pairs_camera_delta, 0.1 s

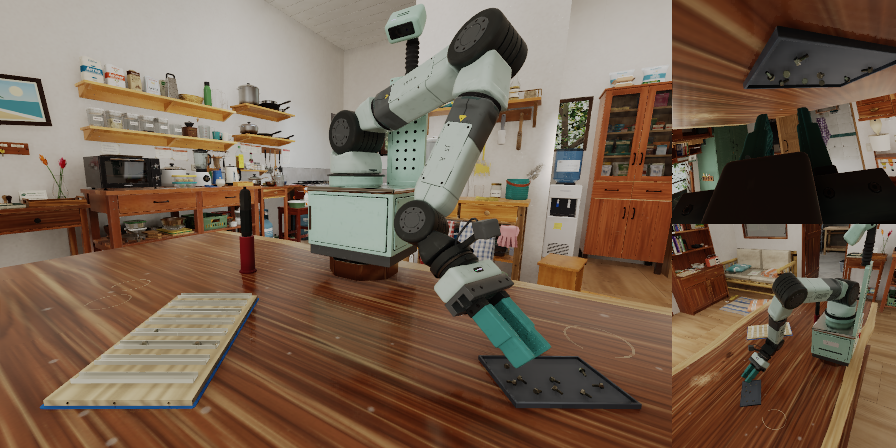R 238 156 377, 42 69 -59, 85 -8 52, 28. Camera 270, 1 -99 -16

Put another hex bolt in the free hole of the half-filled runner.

position x=+42 y=+12 z=-3 rotation rx=-6.1 ry=-7.7 rz=-5.8
